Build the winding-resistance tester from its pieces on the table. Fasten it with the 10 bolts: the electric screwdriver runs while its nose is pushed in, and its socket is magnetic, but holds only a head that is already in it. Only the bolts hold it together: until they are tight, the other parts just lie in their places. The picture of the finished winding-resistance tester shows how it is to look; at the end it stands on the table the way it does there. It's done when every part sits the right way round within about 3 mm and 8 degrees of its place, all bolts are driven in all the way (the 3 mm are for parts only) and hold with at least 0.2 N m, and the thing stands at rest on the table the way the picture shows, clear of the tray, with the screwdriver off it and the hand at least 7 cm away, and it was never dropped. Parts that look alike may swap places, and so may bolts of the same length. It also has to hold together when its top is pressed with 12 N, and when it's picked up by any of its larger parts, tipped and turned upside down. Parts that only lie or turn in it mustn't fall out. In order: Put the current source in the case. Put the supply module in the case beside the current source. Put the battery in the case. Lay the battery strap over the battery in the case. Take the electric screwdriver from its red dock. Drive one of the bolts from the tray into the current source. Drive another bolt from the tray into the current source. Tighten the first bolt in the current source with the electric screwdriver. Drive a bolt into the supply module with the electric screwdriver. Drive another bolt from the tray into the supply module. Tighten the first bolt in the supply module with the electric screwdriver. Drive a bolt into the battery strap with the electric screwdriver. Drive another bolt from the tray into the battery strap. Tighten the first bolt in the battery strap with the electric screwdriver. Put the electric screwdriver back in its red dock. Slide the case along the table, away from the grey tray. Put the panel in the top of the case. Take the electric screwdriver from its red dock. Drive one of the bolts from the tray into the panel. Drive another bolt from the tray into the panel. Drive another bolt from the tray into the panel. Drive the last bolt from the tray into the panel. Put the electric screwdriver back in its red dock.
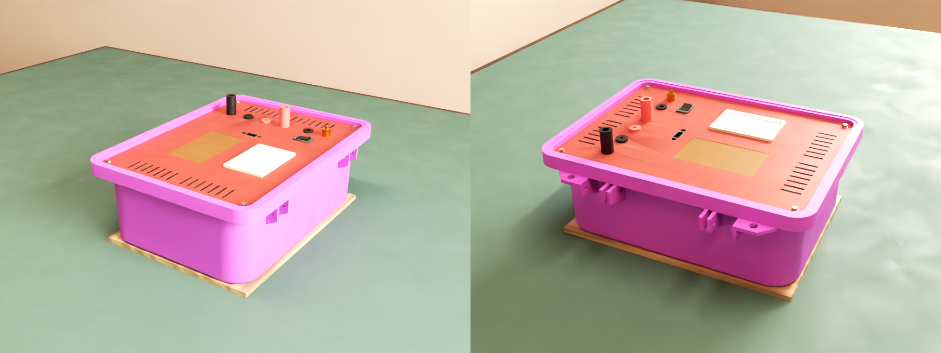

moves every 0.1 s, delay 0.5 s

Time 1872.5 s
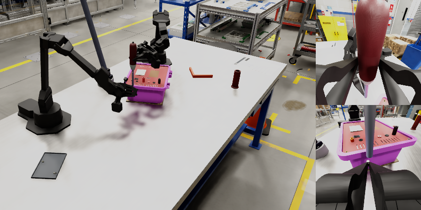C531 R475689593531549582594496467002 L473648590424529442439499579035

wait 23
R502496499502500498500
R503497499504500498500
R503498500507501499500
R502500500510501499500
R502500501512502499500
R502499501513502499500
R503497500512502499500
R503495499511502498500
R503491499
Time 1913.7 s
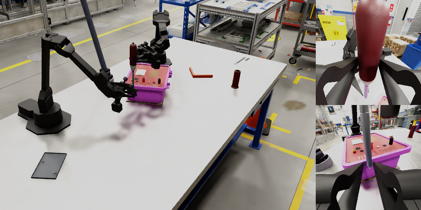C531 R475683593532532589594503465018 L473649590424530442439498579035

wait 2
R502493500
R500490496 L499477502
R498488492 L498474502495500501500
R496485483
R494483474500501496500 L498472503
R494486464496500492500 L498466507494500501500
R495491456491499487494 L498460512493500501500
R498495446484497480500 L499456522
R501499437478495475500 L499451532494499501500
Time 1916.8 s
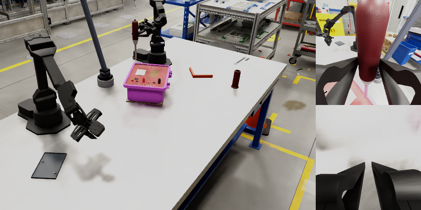C531 R446700501528590533550457575012 L471641663425533442438498579035

R460508441482471509500
R464505447484474509500
R471502457487479507500
R479500467491484505500
R488497477494491503500
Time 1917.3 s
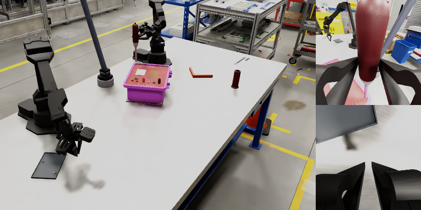C531 R429705478511598515517484597012 L471647670425534443439498579035

hold
R499494490
R500494492497499499500
R501494493
hold
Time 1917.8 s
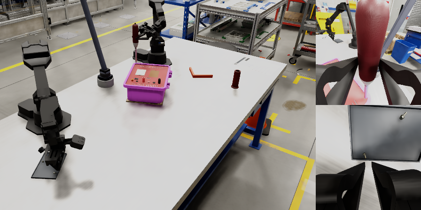C531 R416709463498600501486499599012 L471647670425534443439498579035

hold
hold
hold
hold
hold
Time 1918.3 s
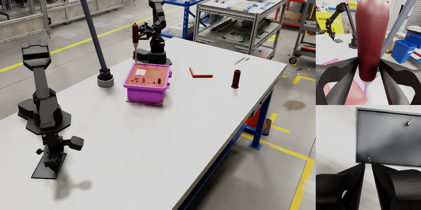C531 R415709462496600500483500599012 L471647670425534443439498579035

hold
hold
hold
hold
hold
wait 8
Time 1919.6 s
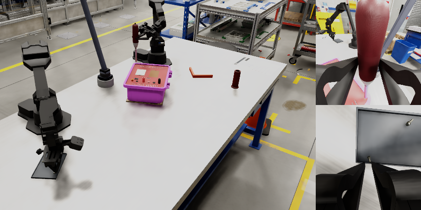C531 R415709462496600500483500599012 L471647670425534443439498579035

hold
hold
hold
hold
hold
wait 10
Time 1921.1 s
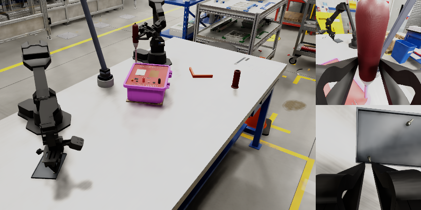C531 R415709462496600500483500599012 L471647670425534443439498579035

hold
hold
hold
hold
hold
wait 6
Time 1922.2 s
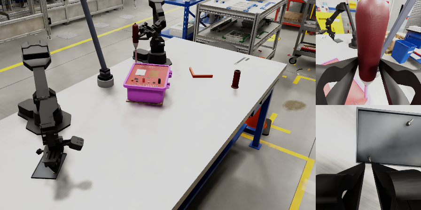C531 R415709462496600500483500599012 L471648670425534443439498579035

hold
hold
hold
hold
hold
L500490499497499501500
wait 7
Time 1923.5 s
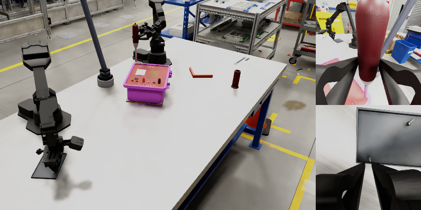C531 R415709462496600500483500599012 L471648670426534442438498579035

hold
hold
hold
hold
hold
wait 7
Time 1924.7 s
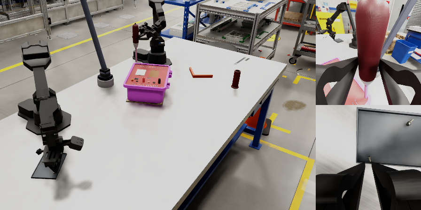C531 R415709461496600500483500599012 L471648670426534442438498578035

hold
hold
hold
hold
hold
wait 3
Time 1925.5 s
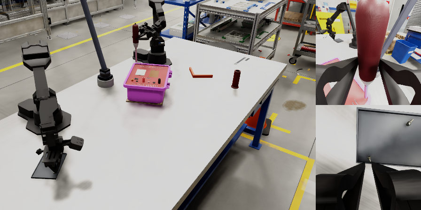C531 R415709461496600500483500599012 L471648670426534442438498578035

hold
hold
hold
hold
hold
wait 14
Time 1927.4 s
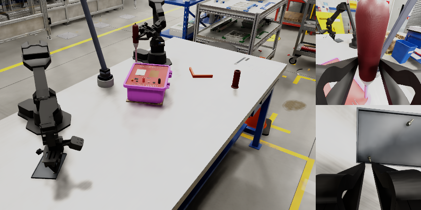C531 R415709461496600499483500599012 L471648670426534442438498578035

hold
hold
hold
hold
hold
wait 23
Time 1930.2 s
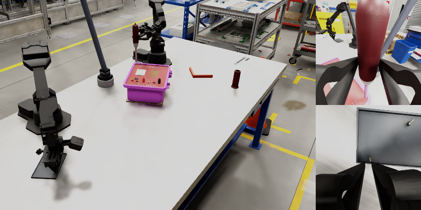C531 R415709461496600499483500599012 L471648670426534442438498578035

hold
hold
hold
hold
hold
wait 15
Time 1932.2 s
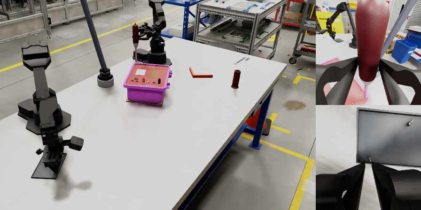C531 R415709461496600499483500599012 L471648670426534442438498578035

hold
hold
hold
hold
hold
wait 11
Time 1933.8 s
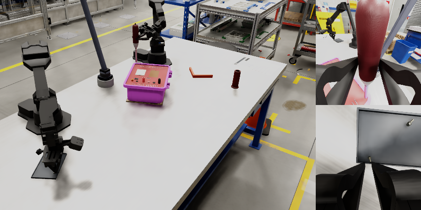C531 R415709461496600499483500599012 L471648670426534442438498578035

hold
hold
hold
hold
hold
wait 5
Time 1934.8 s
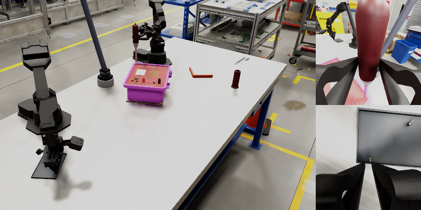C531 R415709461496600499483500599012 L471648670426534442438498578035

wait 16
L500489500
L500490502495500501500
L500491504494500501500
L500492506493499501500
L500492505494499501500
hold
L501490501
hold
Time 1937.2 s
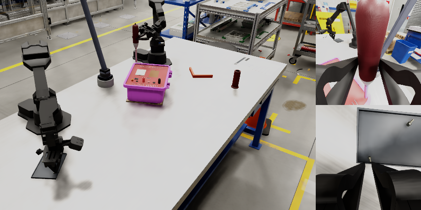C531 R415709461496600499483500599012 L471648670426534442438498579035

hold
hold
hold
hold
hold
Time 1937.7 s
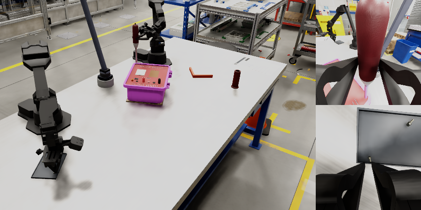C531 R415709461496600499483500599012 L471648672426532441438502579035

hold
hold
hold
hold
hold
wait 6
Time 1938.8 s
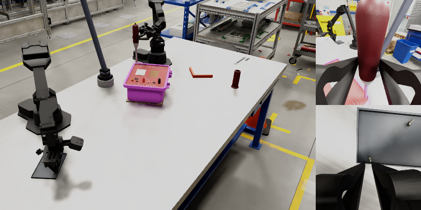C531 R415709461496600499483500599012 L471648672426532441438502579035

hold
hold
hold
hold
hold
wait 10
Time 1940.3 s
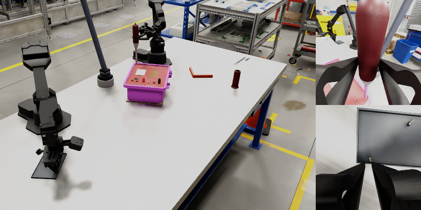C531 R415709461496600499483500599012 L471648672426532441438502579035

hold
hold
hold
hold
hold
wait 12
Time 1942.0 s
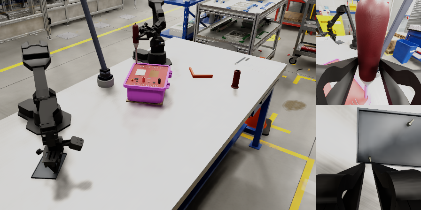C531 R415709461496600499483500599012 L471648672426532441438501579035

hold
hold
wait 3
L500489500
hold
hold
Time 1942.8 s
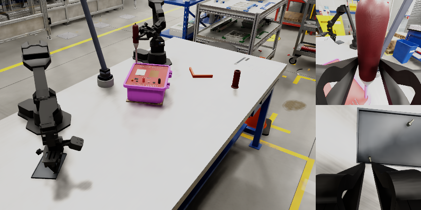C531 R415709461496600499483500599012 L471648672426532441438501579035

hold
hold
hold
hold
hold
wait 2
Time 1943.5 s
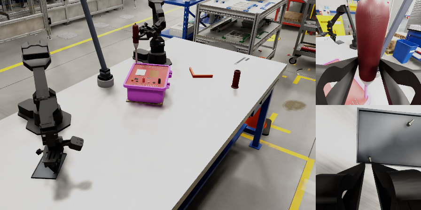C531 R415709461496600499483500599012 L471648672426532441438501579035

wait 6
L500490500
L499492500
L498496500
L497499501
L496500501
L496498501
hold
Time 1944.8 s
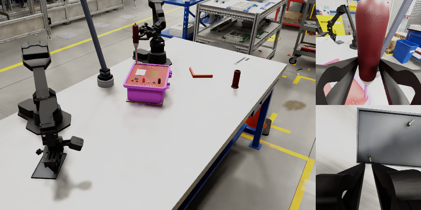C531 R415709461496600499483500599012 L471649672426532441438502579035

hold
hold
hold
hold
R501494496
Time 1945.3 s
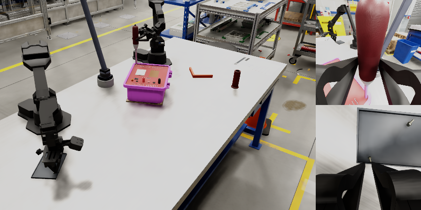C531 R415709461496600499483500599012 L471650672426532440438502578035

hold
hold
L499495501
L500495501
hold
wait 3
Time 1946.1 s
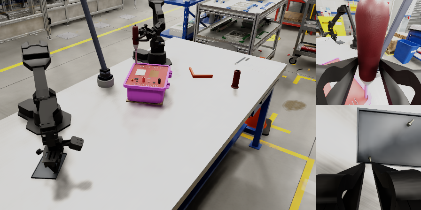C531 R415709461496600499483500599012 L471651672426531440438502578035

hold
hold
hold
hold
hold
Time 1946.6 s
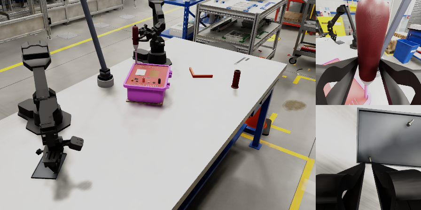C531 R415709461496600499483500599012 L471651672426531441438503579035

L501494500
L501494501
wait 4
L499495500
hold
L498495500
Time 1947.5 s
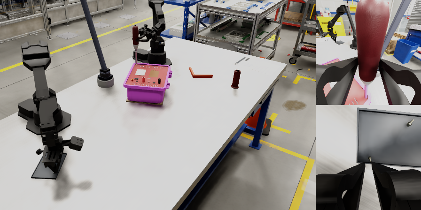C531 R415709461496600499483500599012 L471651672426531441438503579035

L498495500
L498495500498500501500
L498496500
hold
hold
L499494498
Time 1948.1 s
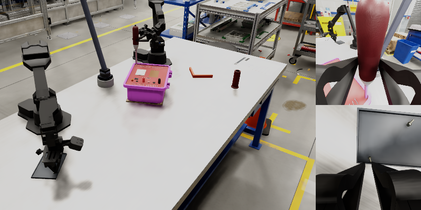C531 R415709461496600499483500599012 L471651672426531440438502578035

L499495498
L499496499
hold
L499496500
hold
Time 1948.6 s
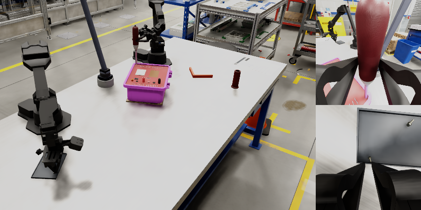C531 R415709461496600499483500599012 L471652672426531440438503578035

hold
hold
hold
hold
hold
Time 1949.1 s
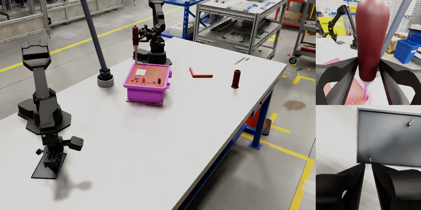C531 R415709461496600499483500599012 L471652672426531440438503578035

hold
hold
hold
hold
hold
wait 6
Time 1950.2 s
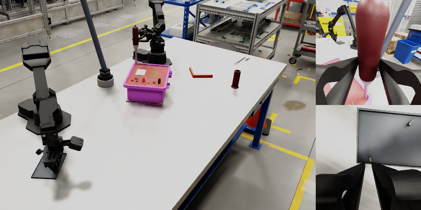C531 R415709461496600499483500599012 L471652672426531440438503578035

hold
hold
hold
hold
hold
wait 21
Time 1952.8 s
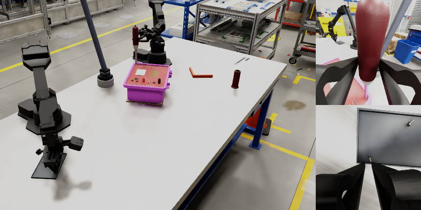C531 R415709461496600499483500599012 L471652672426531440438503578035

hold
hold
hold
hold
hold
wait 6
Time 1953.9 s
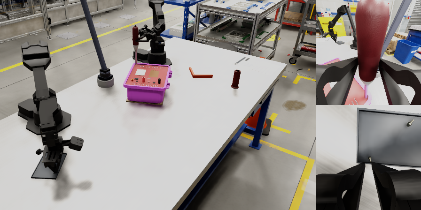C531 R415709461496600499483500599012 L471652672426531440438503578035

hold
hold
hold
hold
hold
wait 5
